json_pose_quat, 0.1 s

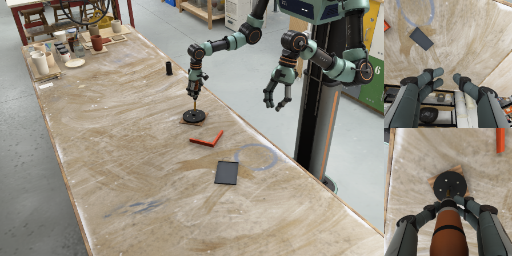R 506 -286 151, 8 0 -100, 91 41 7, 22, tips 0 -21 146, 12 18 146, -12 19 146. L 501 360 406, 36 10 -93, -18 98 4, 17, tips 0 18 146, 12 -16 146, -12 -16 146. Base. Camera 1248 1256 1108, -34 -75 -57, -89 45 -6
{"right": {"position": [0.506, -0.286, 0.151], "rotation": [0.034, 0.543, 0.839, 0.019], "gripper": 0.022, "thumb": [0.000, -0.021, 0.146], "index": [0.012, 0.018, 0.146], "middle": [-0.012, 0.019, 0.146]}, "left": {"position": [0.501, 0.360, 0.406], "rotation": [0.185, -0.087, 0.978, 0.036], "gripper": 0.017, "thumb": [0.000, 0.018, 0.146], "index": [0.012, -0.016, 0.146], "middle": [-0.012, -0.016, 0.146]}, "base": [0.000, 0.000, 0.000]}

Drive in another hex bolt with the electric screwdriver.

{"right": {"position": [0.497, -0.307, 0.152], "rotation": [0.003, 0.543, 0.840, 0.001], "gripper": 0.007, "thumb": [0.000, 0.006, 0.134], "index": [0.012, -0.002, 0.137], "middle": [-0.012, -0.003, 0.137]}, "left": {"index": [0.012, -0.015, 0.146]}}
